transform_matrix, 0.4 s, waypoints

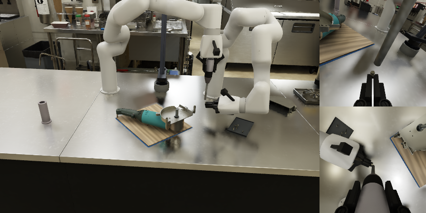R 331 240 279, 18 3 -98, 13 -99 0, 38. L 333 268 74, -32 -93 -20, -91 24 34, 2. Camera 1468 48 674, -88 -3 -48, -5 100 3
right matrix: 0.975 0.126 0.184 0.331 0.123 -0.992 0.028 0.240 0.186 -0.005 -0.983 0.279; gripper: 0.038
left matrix: 0.266 -0.908 -0.324 0.333 -0.289 0.245 -0.925 0.268 0.920 0.340 -0.197 0.074; gripper: 0.002

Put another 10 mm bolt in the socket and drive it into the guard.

right matrix: 0.975 0.126 0.184 0.331 0.123 -0.992 0.029 0.239 0.186 -0.005 -0.982 0.281; gripper: 0.000
left matrix: 0.262 -0.911 -0.318 0.331 -0.302 0.236 -0.924 0.264 0.917 0.338 -0.213 0.074; gripper: 0.000
